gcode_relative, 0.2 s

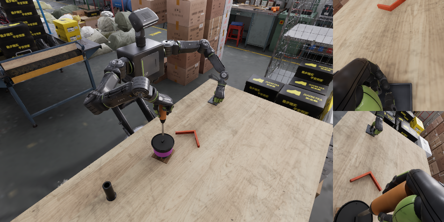R 472 -286 308, 0 0 -100, 26 96 0, 28, tips 14 26 124, 24 70 125, 6 68 125, -10 43 56, -22 42 51. L 441 335 3, -17 -12 -98, -52 86 -2, 2, tips 17 -35 106, 18 -60 108, 6 -43 74, -10 -41 66, -21 -39 59. Base. Camera 939 -778 884, -51 57 -64, 75 66 -1

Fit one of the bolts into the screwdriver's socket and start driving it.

T1 G91 G1 X0.0 Y0.0 Z0.0 A0.0 B0.0 C0.0 S12.5
T2 G91 G1 X0.4 Y0.0 Z-0.6 A0.0 B0.0 C0.0 S1.7
